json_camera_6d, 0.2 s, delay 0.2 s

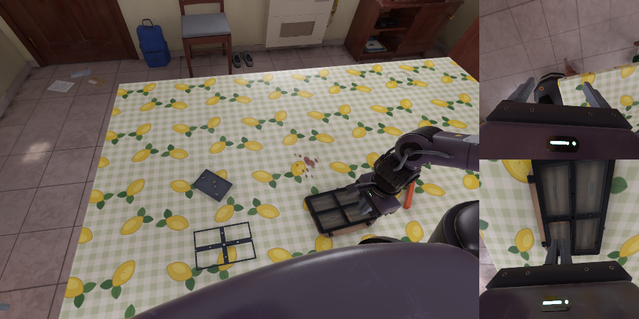R 370 149 691, 4 61 79, -25 -76 59, 5. L -503 349 444, 0 57 82, 18 -81 56, 98. Base. Head -20 55. Camera 696, 0 -57 -82
{"right": {"position": [0.370, 0.149, 0.691], "rotation": [-0.968, 0.218, -0.123, -0.248, -0.765, 0.595], "gripper": 0.005}, "left": {"position": [-0.503, 0.349, 0.444], "rotation": [-0.984, -0.147, 0.102, 0.179, -0.810, 0.559], "gripper": 0.098}, "base": [0.000, 0.000, 0.000], "head": [-0.351, 0.960]}

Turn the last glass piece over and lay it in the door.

{"right": {"position": [0.370, 0.156, 0.698], "rotation": [-0.968, 0.226, -0.113, -0.247, -0.750, 0.613], "gripper": 0.004}, "left": {"position": [-0.503, 0.349, 0.445], "rotation": [-0.984, -0.147, 0.103, 0.179, -0.810, 0.558], "gripper": 0.098}, "base": [0.000, 0.000, 0.000], "head": [-0.350, 0.960]}
